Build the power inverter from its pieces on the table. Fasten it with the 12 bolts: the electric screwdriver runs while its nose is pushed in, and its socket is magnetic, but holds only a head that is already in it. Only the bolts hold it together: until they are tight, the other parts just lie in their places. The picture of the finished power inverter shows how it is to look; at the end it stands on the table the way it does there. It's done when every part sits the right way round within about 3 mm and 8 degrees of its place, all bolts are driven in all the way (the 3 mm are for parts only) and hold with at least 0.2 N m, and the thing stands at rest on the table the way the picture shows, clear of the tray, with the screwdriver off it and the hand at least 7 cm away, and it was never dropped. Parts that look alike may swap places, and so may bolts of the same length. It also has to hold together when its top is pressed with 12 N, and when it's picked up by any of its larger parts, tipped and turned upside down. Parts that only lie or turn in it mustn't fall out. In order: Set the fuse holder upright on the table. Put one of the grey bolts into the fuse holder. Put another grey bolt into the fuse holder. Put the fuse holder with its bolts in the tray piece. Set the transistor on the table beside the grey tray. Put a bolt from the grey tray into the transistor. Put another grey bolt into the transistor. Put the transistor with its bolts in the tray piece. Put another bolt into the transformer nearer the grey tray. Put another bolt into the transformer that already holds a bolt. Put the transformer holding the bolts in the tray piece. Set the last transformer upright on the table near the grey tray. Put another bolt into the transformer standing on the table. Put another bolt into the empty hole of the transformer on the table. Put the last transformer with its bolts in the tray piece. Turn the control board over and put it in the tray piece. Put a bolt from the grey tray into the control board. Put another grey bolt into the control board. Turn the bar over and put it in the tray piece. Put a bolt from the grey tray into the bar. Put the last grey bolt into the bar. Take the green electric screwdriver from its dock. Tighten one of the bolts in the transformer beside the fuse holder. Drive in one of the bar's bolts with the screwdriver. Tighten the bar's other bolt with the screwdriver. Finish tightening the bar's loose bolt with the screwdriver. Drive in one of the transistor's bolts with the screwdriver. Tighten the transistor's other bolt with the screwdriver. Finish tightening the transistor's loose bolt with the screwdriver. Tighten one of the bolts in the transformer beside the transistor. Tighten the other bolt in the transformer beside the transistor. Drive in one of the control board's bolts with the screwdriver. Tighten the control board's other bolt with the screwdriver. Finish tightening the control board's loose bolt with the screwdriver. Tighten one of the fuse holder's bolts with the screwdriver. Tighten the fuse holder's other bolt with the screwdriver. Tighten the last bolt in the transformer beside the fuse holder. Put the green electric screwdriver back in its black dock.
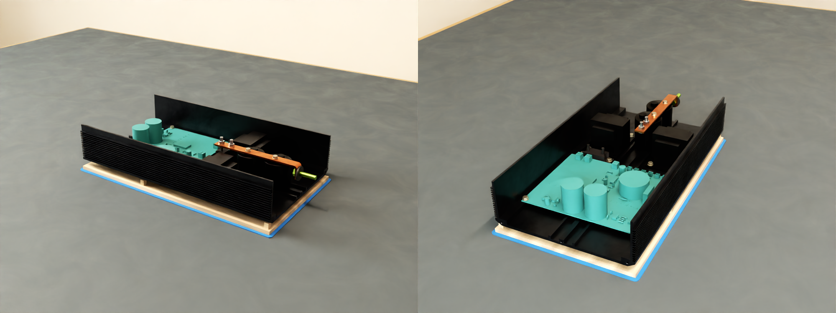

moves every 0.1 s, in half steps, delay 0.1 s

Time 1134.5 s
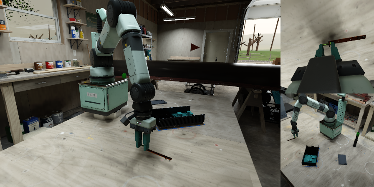C515 R508590387495600493579500439026e491459424

R497486512474518539500
R498492514470520539500
R498494514468520540500
R497494512468518538500
R498496514466518538500
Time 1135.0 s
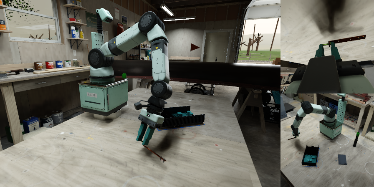C515 R507587391458586472566508425026e522470454

R498498514466516536500
R500504514463514534500
R501512512467512532500
R501522512473510525500
R499528510478506518500
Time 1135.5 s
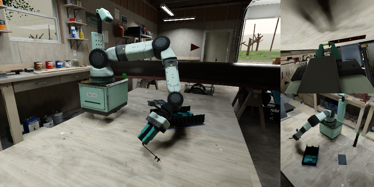C515 R507589395432559457553501416026e535495474

R499530506485504514500
R498526502493502507500
R500520500
R500512500
hold
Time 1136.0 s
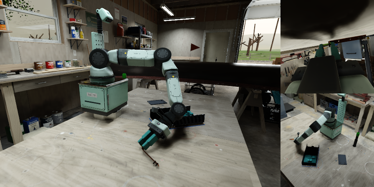C515 R507595395427551455552498415026e536506476

hold
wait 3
R502502500
R502506500
R500508500
R500508500
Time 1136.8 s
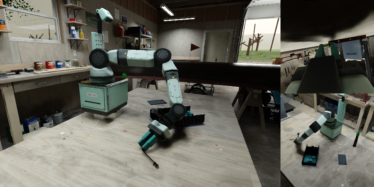C515 R507596395427551455552498415026e536507476

R500500500
hold
hold
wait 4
R500500500500500500515
R500500500500500500511
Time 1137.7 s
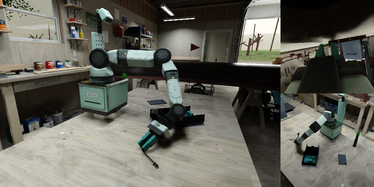C515 R507596395427551455552498415026e536507476

hold
hold
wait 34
R502498502
R506496503
R515492506
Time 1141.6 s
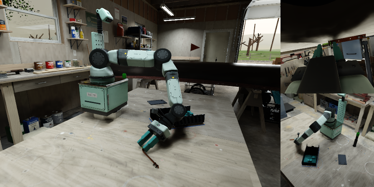C515 R507596396427551455552498415037e536506476

R521486510500502498500
R522482514499508492500
R516480516499514488500
R509480513498520480500
R503486508497528474500
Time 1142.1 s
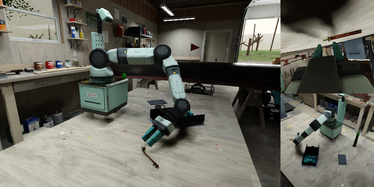C515 R512591399428558461543492410037e535499476

R496490502497536472500
R492492499497540470500
R490494497497544470500
R488496499499546472500
R488498499499546476500
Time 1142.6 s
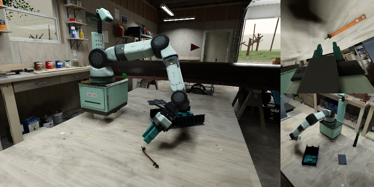C515 R510589399436576486502483401037e531487463

R490500499498548478500
R490500499498550478500e477480452
R490500501500550480500
R490500499500552482500
R492500499500552484500
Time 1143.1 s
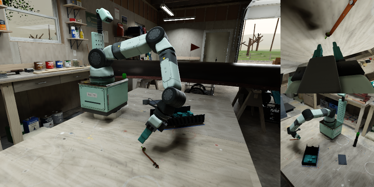C515 R507589399450586509459485410037e526482452

R494500499502550486500
R492502497503552488500
R494500497503552488500
R494498497503554488500e472492461
R494498497503552490500
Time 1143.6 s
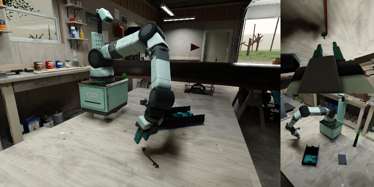C515 R505589398474591532417495445037e516478437

R492500497505552489500
R492500497507552489500
R493500495507552491500
R495500494509552491500
R495500492511552489500
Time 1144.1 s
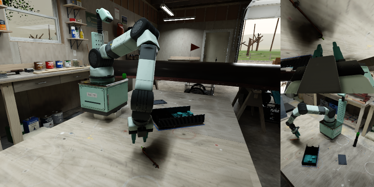C515 R504589397501590544401505491037e507476427

R493498491513552489500
R495498492513550491500e464506466
R497500490515550490500
R497500490517548490500
R495500490521548488500
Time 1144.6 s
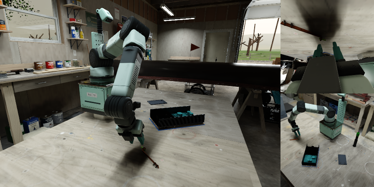C515 R502589395531582548409512539037e496477417

R493500493523548487500
R493500493525546487500
R493500493527544487500
R495500494527540487500
R500502498527534487500
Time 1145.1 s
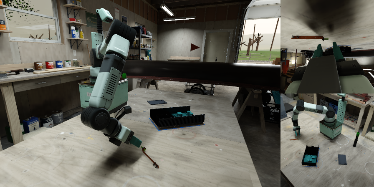C515 R501589393561565546435507576037e482482407

R504504498521526490500e476528482
R506508501515518492500
R506508503510510495500
R506506503
R506504503502502500500
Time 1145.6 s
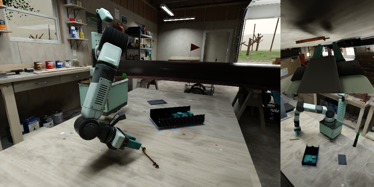C515 R502590393571555544447500585037e478488404

hold
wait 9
R502502500
R506506503
R515510506
R521514512
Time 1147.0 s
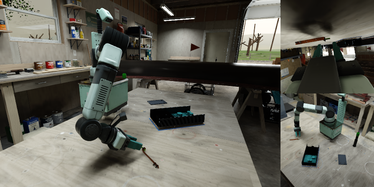C515 R503591393571555544448500585037e479489404

R526518515
R526518517
R522516514
R513510507
R506506503
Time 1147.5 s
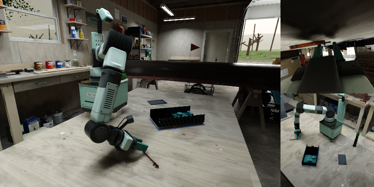C515 R510596397571555544448500585037e482491405

hold
hold
R498498500500500500463
hold
R500500500
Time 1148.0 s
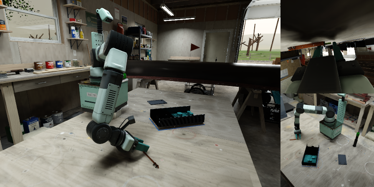C515 R510596397571555544448500585027e483491405

hold
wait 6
R500498500
R500492500
R502482502
R502472504
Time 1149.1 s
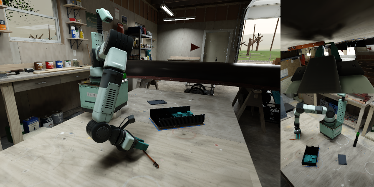C515 R510594398571555544448500585026e483489406

R503464506
R505462506
R505468506
R503476508
R502488504
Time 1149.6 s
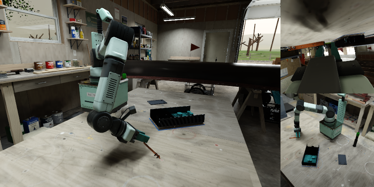C515 R511585399571555543448500585026e483481408

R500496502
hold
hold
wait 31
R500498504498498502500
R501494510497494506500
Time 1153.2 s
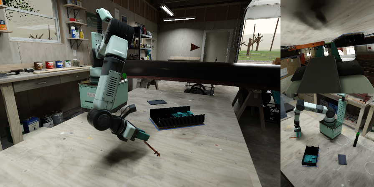C515 R511585400571555544447500585026e484480408

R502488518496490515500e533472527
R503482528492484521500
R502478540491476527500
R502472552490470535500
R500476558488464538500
